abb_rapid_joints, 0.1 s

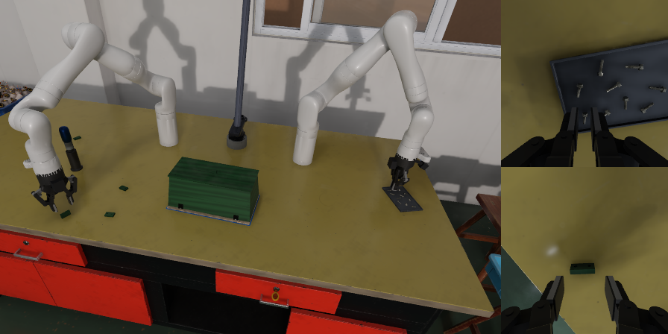R joints -17 51 -4 73 3 56 73, 628 -482 64, 0 0 -100, -86 50 0, 45. L joints -63 37 8 114 -10 30 -20, 208 713 42, 1 0 -100, 99 15 1, 13. Camera 1310 262 809, -81 -11 -58, -17 98 5
T_ROB_R: MoveAbsJ [-16.9,51.4,-3.6,73.1,3.5,55.6,72.5], vmax, fine, tool0;
T_ROB_R: g_MoveTo 44.5;
T_ROB_L: MoveAbsJ [-63.3,36.6,8.3,113.7,-10.2,30.3,-19.5], vmax, fine, tool0;
T_ROB_L: g_MoveTo 13.3;

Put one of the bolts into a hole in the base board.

T_ROB_R: g_MoveTo 45.1;
T_ROB_L: MoveAbsJ [-63.3,36.9,8.2,113.8,-10.3,30.0,-19.6], vmax, fine, tool0;
